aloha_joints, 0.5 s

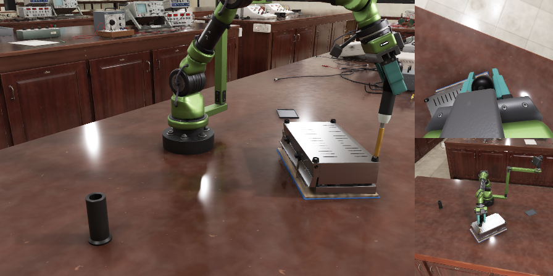R joints 1 30 6 67 -15 66 -47, 585 55 272, 45 13 -88, 50 -86 12, 39. Camera 789 -906 479, -58 74 -35, 79 62 0
[0.013, 0.516, 0.106, 1.169, -0.255, 1.156, -0.828, 0.42]

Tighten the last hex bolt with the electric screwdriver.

[0.016, 0.516, 0.109, 1.175, -0.247, 1.146, -0.828, 0.31]
